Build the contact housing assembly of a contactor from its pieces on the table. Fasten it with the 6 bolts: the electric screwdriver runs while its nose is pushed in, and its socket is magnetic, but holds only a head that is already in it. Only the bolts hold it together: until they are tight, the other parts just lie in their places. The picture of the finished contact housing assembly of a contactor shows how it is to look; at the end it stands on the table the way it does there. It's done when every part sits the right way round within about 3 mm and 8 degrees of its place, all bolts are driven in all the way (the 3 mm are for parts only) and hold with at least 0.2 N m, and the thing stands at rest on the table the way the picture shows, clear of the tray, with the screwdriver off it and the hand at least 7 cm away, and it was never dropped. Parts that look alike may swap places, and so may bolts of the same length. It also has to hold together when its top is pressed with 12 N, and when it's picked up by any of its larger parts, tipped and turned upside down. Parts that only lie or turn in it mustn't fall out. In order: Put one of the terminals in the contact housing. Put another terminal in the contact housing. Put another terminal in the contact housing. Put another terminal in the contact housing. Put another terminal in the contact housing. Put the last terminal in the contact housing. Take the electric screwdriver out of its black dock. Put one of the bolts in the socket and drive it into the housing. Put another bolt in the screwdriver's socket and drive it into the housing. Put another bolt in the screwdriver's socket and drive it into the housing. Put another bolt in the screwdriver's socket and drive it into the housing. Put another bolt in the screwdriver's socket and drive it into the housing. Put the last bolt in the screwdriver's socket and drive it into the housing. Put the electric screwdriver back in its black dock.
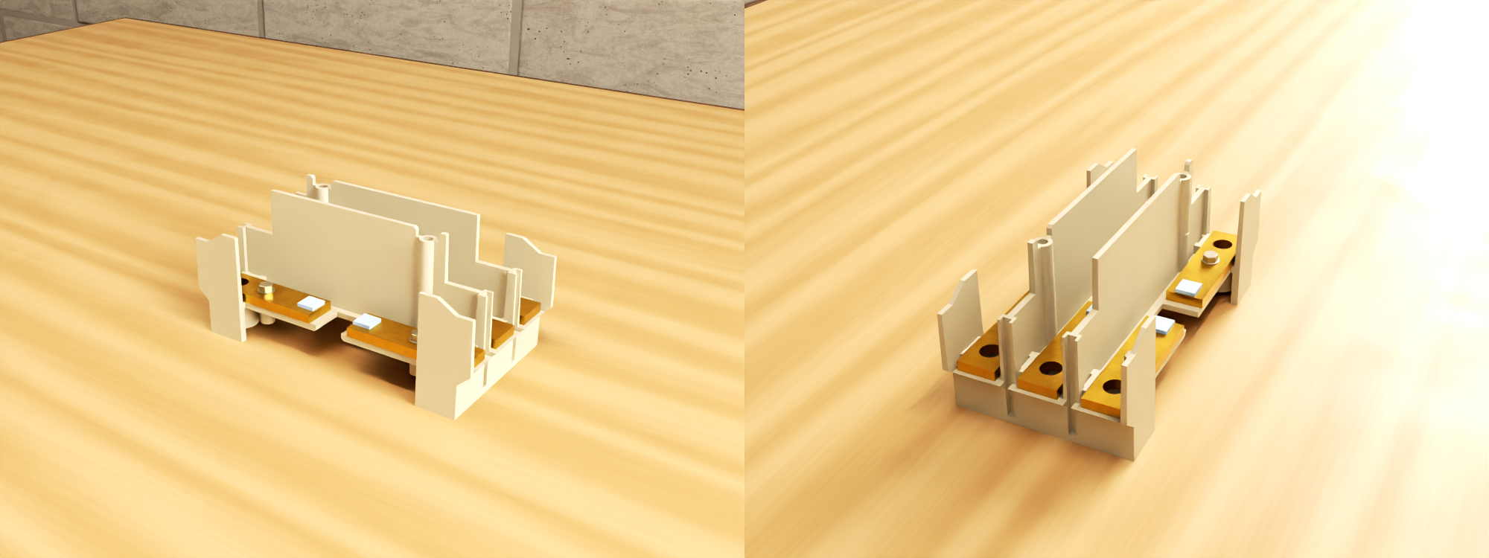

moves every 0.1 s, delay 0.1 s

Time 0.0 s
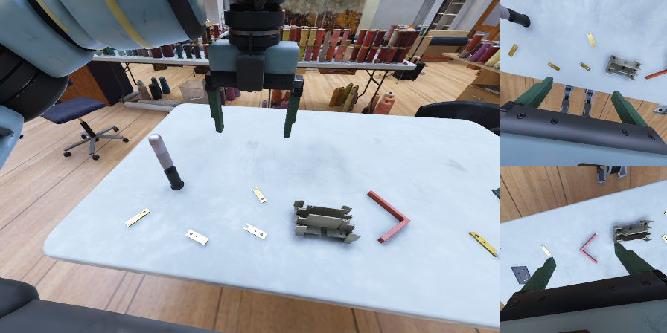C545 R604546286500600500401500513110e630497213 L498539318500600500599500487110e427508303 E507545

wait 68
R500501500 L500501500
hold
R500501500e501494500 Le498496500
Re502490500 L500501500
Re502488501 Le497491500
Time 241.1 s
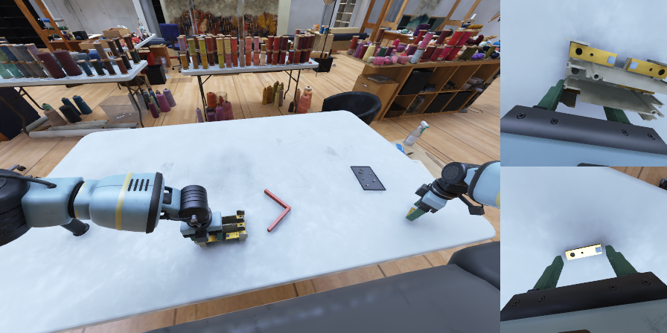C545 R656642335500600501422501437079e635550271 L462640309500600500599500515067e398550285 E490545

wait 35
E511500
E528500
E542500
E538500
hold
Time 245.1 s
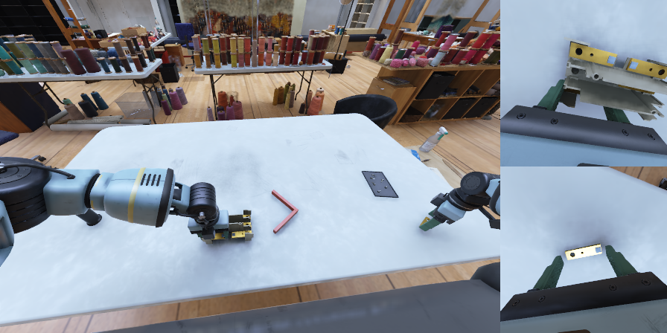C545 R664642321500600501417501444079e638550258 L469640312500600500600500506067e403550294 E495545

hold
hold
hold
hold
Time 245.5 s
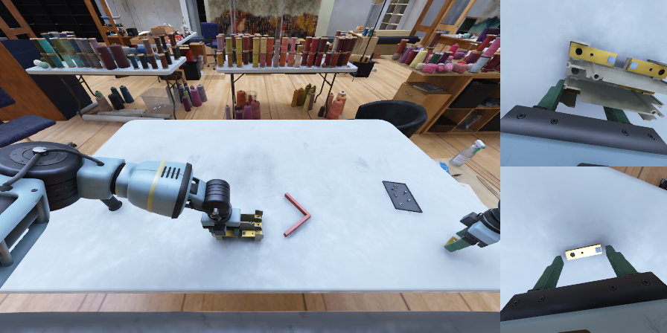C545 R671642306500600501413501451079e639550246 L476640314500600500600500497067e408550301 E500545

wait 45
R500501500 L500501500500500501514
R500504500 L500501500500500501509
R500507499 L501502499
R501508499499500500500
R501507500499500500478 L500501500e502497501
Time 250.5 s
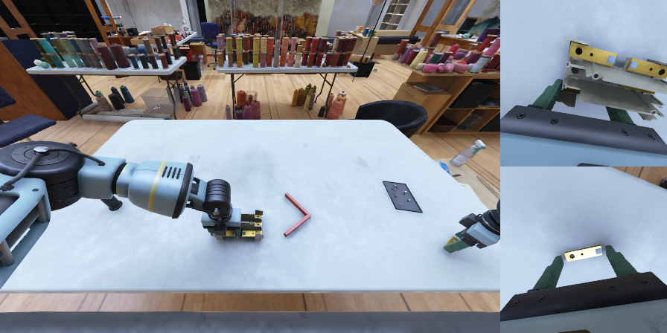C545 R671644306500600501413501451079e639550247 L476640314499600500600501497076e408550301 E500545

L500497500
R500502500 L499490499
L500480499
L500472500
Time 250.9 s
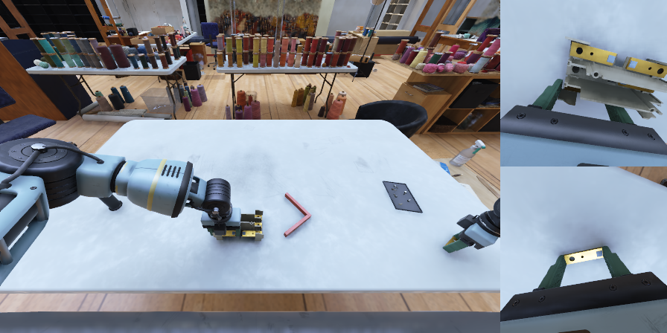C545 R671646306500600500413500451067e639551248 L476639314499600500600501497076e409548301 E500545

L500467501
R500501500 L498465502499500500495
R500498500 L493464504499499500500
R497494500500499500500 L486465506500498500491
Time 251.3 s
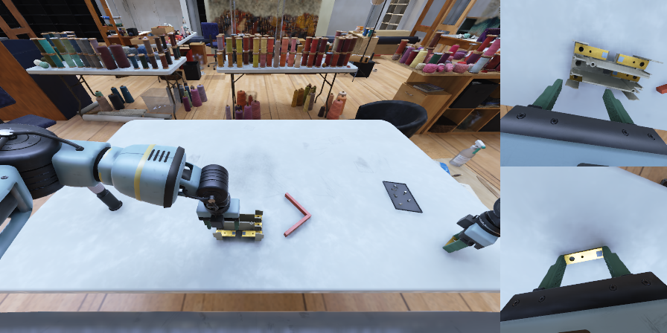C545 R671646306500600500413500451067e639551248 L475625314499600500600501497072e405541301 E500545

R489487500500496500500 L474467507500498500500e475478488
R479484501500492500500 L464470509500497500497
R466485502500487500500 L458475510500496500500
R456489504500483501500 L456479511500496500500
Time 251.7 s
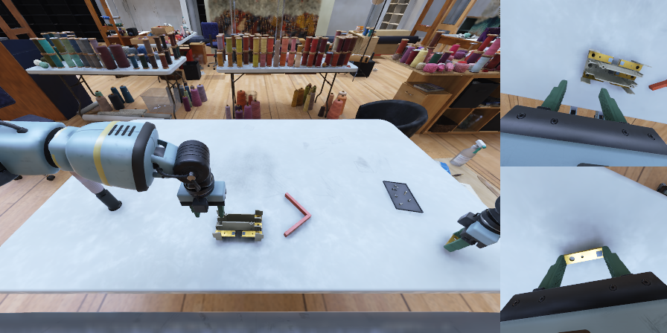C545 R667641306500600500416500446067e640548244 L465610317500600500600500501060e395532295 E500545

R452492504500481501500 L454483510499496500500e468492475
R450493503500480500500 L453485511500496500500
R448492503500480500500 L452486512500496501500
R447494502499479500500 L451489511499496501500
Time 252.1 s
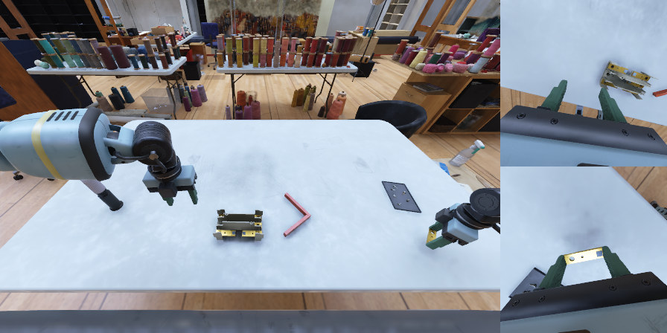C545 R647638309500600501434501425067e641546240 L445603323500600500600500507060e380530285 E500545

R448491505500479501500 L452484513500496500500
R447491506500480501500 L452483512500496500500
R447493506500480500500 L451482513500496500500e483496478
R447494505500480500500 L449481515500495501500
